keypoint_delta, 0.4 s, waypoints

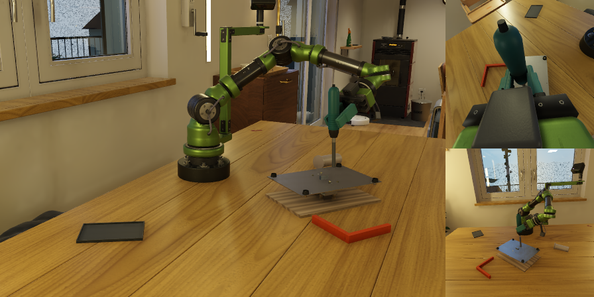R 308 262 1288, -67 52 -52, -59 5 81, 30. Camera 1244, 0 26 97, 100 -1 0

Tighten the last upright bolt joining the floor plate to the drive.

R500507501450497560493492515
